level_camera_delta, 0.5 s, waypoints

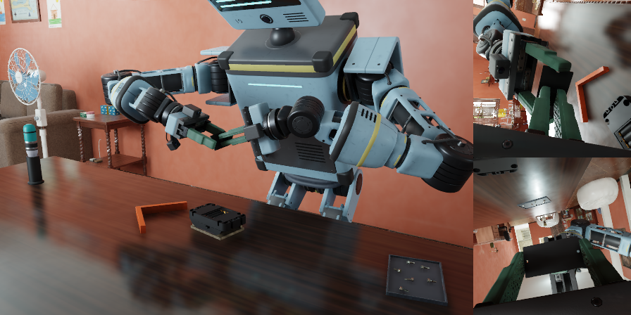R -42 214 1011, 82 35 -45, 49 0 87, 67. L -26 210 1003, -83 32 46, 28 95 -15, 7. Base. Camera 414, 0 25 97, 100 1 0

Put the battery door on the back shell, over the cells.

R500500500500500500521 L500500500500500500493
